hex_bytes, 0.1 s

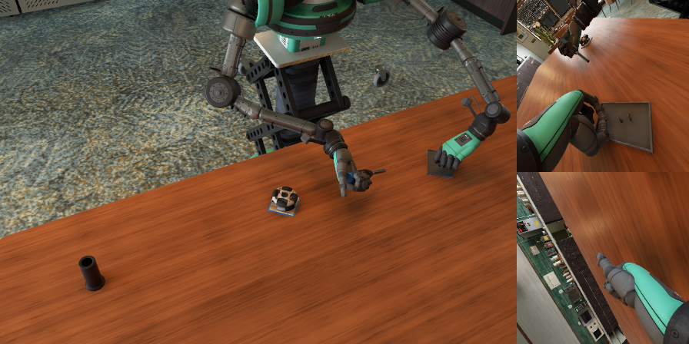R 313 910 901, 64 -41 -65, -9 80 -59, 0, tips 65 95 80, 22 46 78, 5 44 77, -11 41 74, -30 52 79. L 600 1032 1080, -1 100 0, 93 1 37, 0, tips 18 -40 106, 21 -52 108, 7 -45 63, -10 -42 56, -22 -42 51. Base. Camera 1810, 1 70 71, 100 -2 0

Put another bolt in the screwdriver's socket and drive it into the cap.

800800800800800800FFF8008008008008008008008008008008008008008008008147C97FC80C8176ACFFF8017F27F380180E7F9800800800800800800800800800800800800
